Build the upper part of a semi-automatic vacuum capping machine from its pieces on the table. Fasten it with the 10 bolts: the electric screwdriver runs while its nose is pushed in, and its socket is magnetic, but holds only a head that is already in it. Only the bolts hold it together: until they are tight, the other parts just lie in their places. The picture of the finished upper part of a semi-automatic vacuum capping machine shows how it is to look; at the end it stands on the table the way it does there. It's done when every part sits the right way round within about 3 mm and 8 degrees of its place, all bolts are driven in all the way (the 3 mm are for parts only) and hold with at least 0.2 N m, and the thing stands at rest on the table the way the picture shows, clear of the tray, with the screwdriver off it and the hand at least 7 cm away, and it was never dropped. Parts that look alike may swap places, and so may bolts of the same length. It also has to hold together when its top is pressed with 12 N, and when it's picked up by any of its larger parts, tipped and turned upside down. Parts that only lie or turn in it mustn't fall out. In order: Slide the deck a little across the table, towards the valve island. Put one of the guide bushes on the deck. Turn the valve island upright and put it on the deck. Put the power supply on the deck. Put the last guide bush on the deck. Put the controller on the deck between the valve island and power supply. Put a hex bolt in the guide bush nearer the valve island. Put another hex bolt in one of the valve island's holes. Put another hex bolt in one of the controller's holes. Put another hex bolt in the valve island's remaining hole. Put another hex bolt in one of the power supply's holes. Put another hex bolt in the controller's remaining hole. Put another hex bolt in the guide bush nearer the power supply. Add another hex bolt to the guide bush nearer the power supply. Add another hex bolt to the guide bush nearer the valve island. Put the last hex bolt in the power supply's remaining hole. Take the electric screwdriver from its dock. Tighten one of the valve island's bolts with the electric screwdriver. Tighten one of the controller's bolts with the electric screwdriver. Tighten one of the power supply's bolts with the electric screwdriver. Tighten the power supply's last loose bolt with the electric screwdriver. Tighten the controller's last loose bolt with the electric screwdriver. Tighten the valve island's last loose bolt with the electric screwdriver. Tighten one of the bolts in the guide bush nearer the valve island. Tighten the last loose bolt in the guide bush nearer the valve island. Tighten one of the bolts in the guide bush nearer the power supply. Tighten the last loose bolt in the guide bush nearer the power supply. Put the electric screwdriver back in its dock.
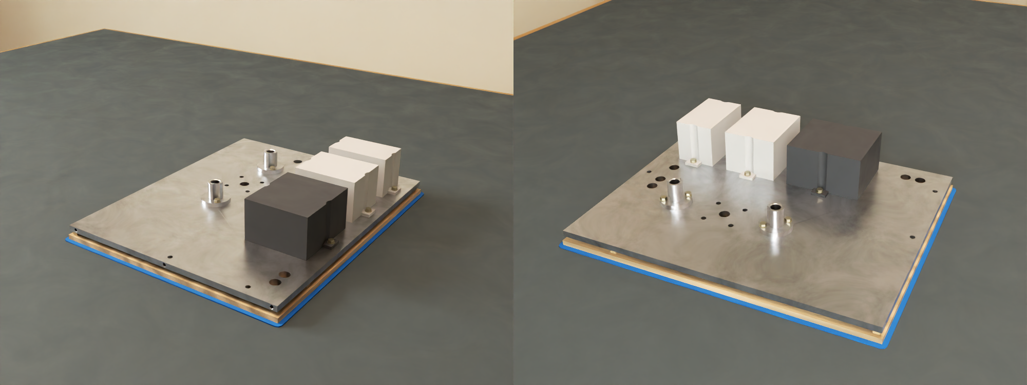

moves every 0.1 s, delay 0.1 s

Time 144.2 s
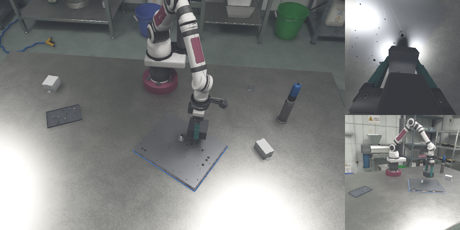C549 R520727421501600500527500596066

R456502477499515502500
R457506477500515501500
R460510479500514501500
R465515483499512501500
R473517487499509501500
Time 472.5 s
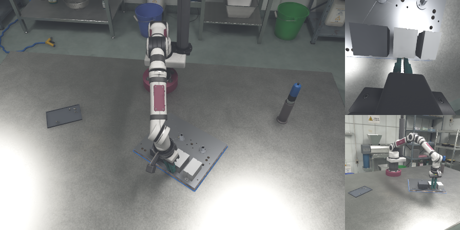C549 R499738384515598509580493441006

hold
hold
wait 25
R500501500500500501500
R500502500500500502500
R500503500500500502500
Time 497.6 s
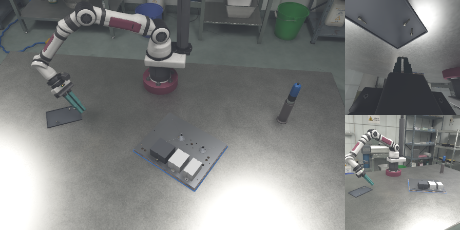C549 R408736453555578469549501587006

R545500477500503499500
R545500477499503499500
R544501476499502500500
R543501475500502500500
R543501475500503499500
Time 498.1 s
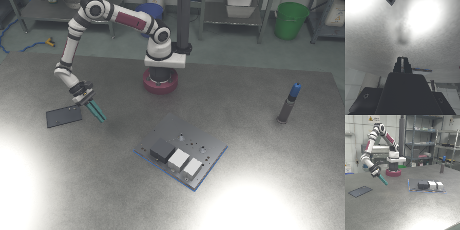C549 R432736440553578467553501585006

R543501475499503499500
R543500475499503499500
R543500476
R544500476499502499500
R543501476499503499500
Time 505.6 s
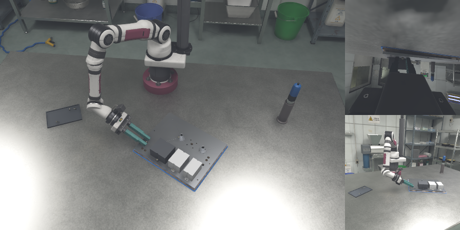C549 R475739418580547463541500591019

R500500500
hold
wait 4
R500500500500500500481
hold
hold
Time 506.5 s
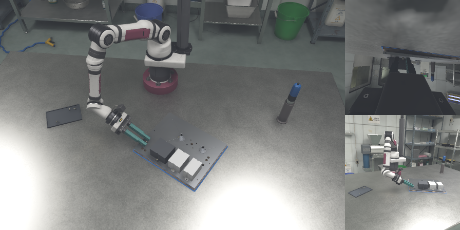C549 R475739418580548463541500591007

hold
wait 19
R500499500
R500496500
R501491500500500501500
R504484500501499502500
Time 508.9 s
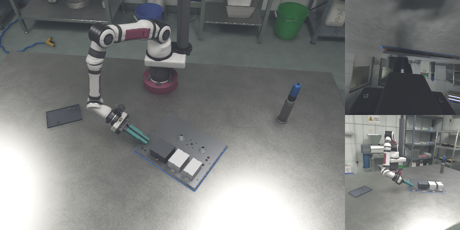C549 R475738418580548463541500591006

R508478499501498504500
R516475498501497509500
R524473497502495514500
R531476497502493519500
R537480498502491522500
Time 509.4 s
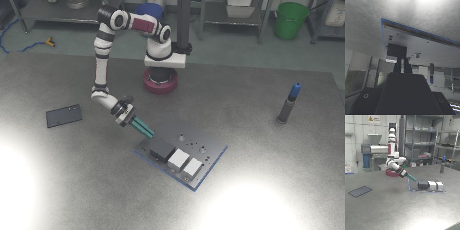C549 R485724417569566470534507594006

R539484498503491523500
R538489497504491523500
R538493497503492523500
R537495497503492523500
R535498496502492521500
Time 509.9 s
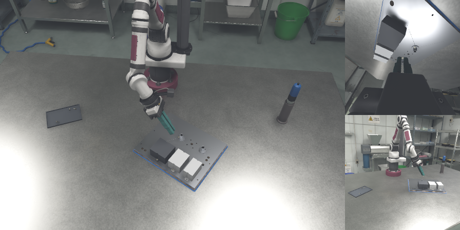C549 R504719416539590482516513598006

R533502495502492521500
R533507495503493521500
R533511494503493522500
R533515493502492523500
R533520494501492522500
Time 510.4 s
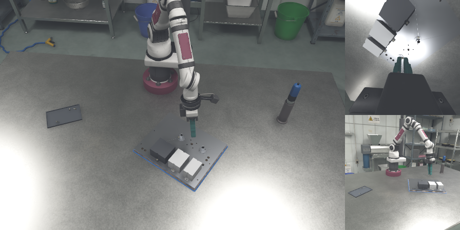C549 R523723413501599490495510599006

R528523495501493519500
R521524496501495515500
R512523497501497510500
R504521498501498505500
R499515499500499502500
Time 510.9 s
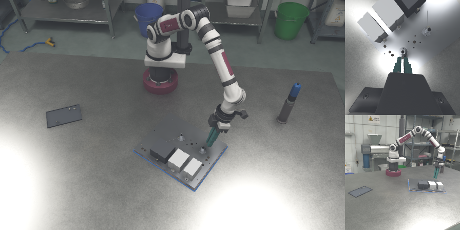C549 R535735411472596491483505598006

R498509500
R498504500
hold
hold
hold
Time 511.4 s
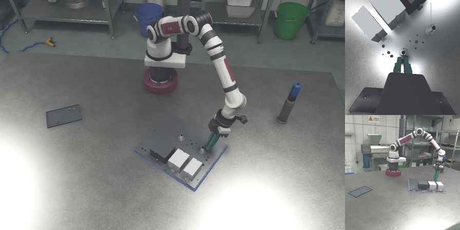C549 R534738411472595490483505598006

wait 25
R499500500
R497501500
R497501501
R498501501
hold
hold
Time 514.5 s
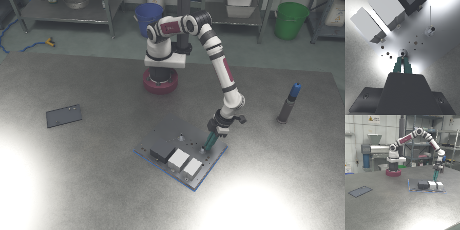C549 R533739411472595490483505598006

hold
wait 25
R500500499500500497500
R499501499500500495500
R500502500500500496500
R501503500
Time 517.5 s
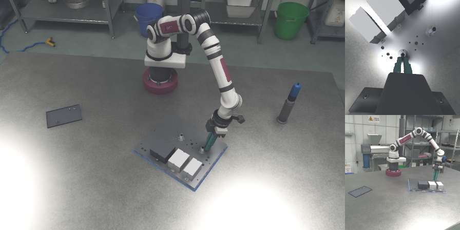C549 R533739411476597490483506598006

R500503500
R500500500
hold
hold
hold
hold
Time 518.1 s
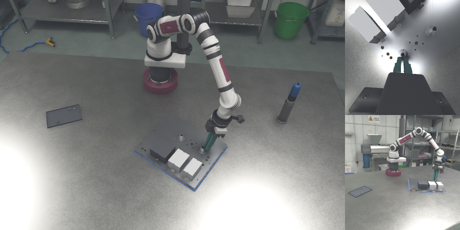C549 R533739411476597490483506598006

hold
hold
hold
R501501500
hold
R501501500
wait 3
R499500500
hold
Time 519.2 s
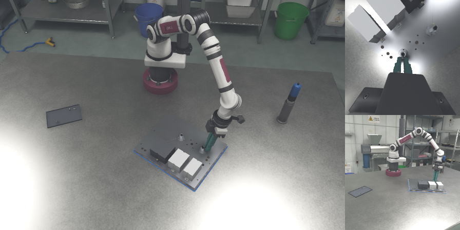C549 R533739411476597490483506598006

R500500499
hold
R500501500
hold
R500501501
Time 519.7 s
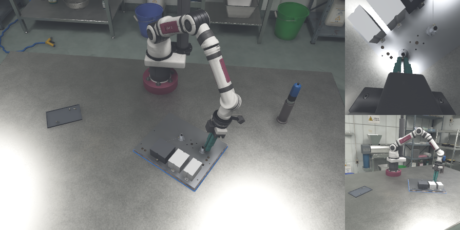C549 R533740411476597490483506598006

hold
R500501500
hold
hold
hold
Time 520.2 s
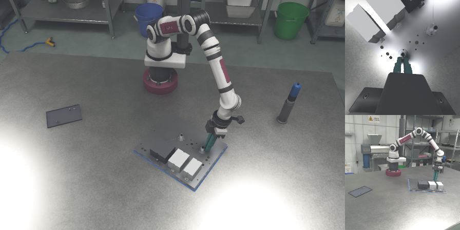C549 R533740411476597490483506598006

hold
hold
R500500500500500500514
R500500500500500500505
hold
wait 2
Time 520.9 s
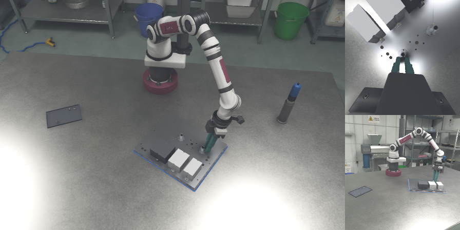C549 R533740411476597490483506598011

hold
hold
hold
hold
hold
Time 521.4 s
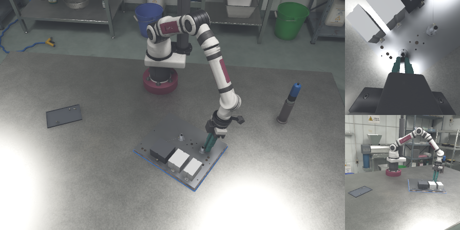C549 R533740411476597490483506598011

hold
hold
hold
hold
hold
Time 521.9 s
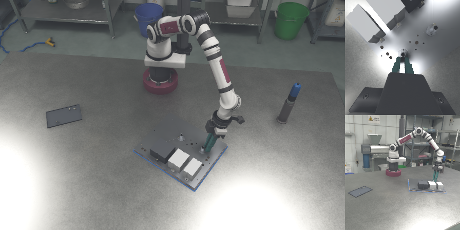C549 R533740411476597490483506598011

hold
hold
hold
hold
hold
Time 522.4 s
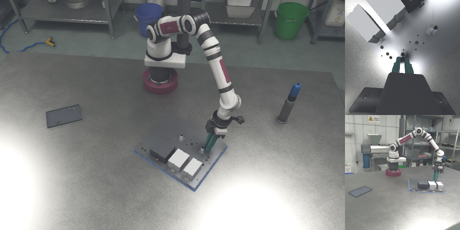C549 R533740411476597490483506598011

hold
hold
hold
hold
hold
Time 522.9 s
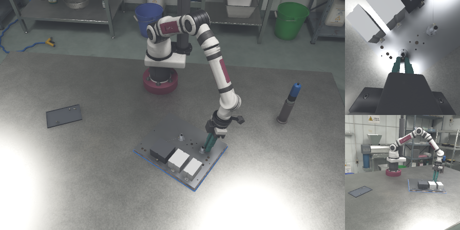C549 R533740411476597490483506598011

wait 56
R501498500
R502494500
R501490501
R500485503501499501500
R494485506502495503500
R484487508503491505500
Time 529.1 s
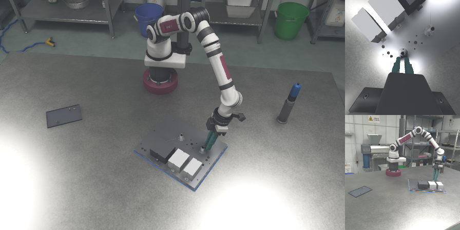C549 R533735412476597491481505598011

R471492511505488508500
R460497515507484510500
R454500517509481511500
R451501517511480511500
R450501518512480511500
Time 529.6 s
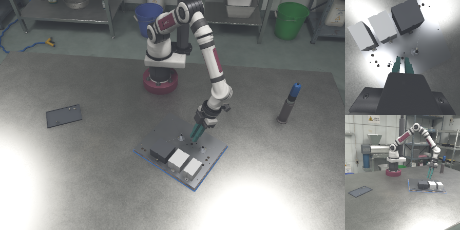C549 R514732419463593493454489588011

R450501519513480511500
R450501519515481511500
R450500519516481510500
R450500520517481509500
R451500519518481508503
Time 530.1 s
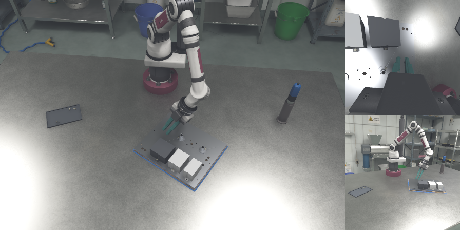C549 R486732429449586499430459559011

R451500520519481507500
R451501521519481506500
R452501521520482505496
R452501520521482505500
R451501519522482504500
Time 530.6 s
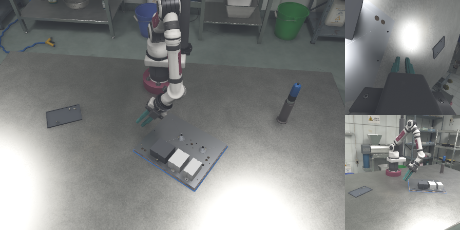C549 R459733439440579509422439513009

R450500519522482502500
R451500519522482501500
R452500519523482501500
R452500519523482500500
R451500519523483498500
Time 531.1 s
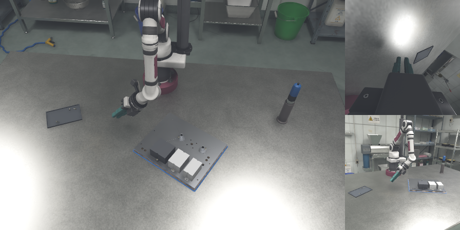C549 R429733450433572519428446456009

R451501519524483497500
R452501519524483496500
R454501519523484496500
R455501518522484495500
R459503516520485495500
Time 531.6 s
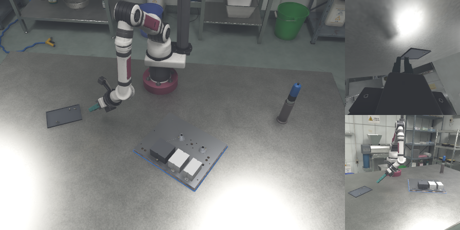C549 R406734458432568528442475422009

R464506515517488495500
R472508513512491497500
R480511509508494498500
R487510505504497499500
R492508503
